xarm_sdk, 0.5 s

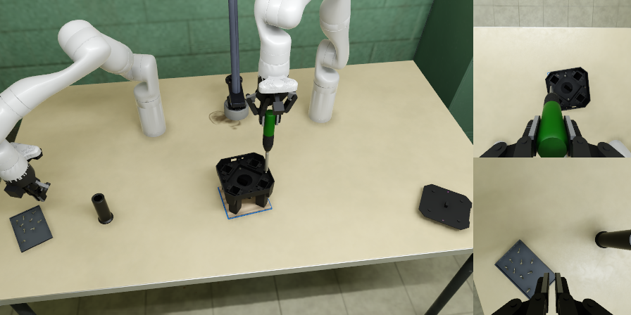R 471 -635 155, -17 7 -98, 32 95 1, 8. L 456 40 369, 0 -1 -100, 0 -100 1, 31. Camera 1292 -143 1121, -68 7 -73, 12 99 -1
right.set_servo_cartesian([471.4, -635.4, 155.1, 179.4, -10.4, 161.4])
right.set_gripper_position(75)
left.set_servo_cartesian([455.7, 39.8, 369.4, 179.5, 0.1, 0.0])
left.set_gripper_position(305)

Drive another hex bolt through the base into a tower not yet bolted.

right.set_servo_cartesian([497.1, -713.0, 82.2, 179.8, 2.0, 181.6])
right.set_gripper_position(87)
left.set_servo_cartesian([455.7, 39.9, 370.4, 179.5, 0.1, 0.0])
left.set_gripper_position(208)
